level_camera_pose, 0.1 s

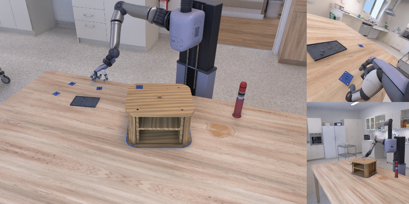R -326 877 1521, 4 89 -45, -100 0 -9, 29, tips 13 11 91, 13 68 92, 5 36 62, -8 34 56. Base. Camera 912, 0 56 83, 100 -1 0
R418719630504589455400500491029t500500500i500500500m500500500r500500500 B500500500

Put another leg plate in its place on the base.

R418721632503589454400500494029t499500500m500500499
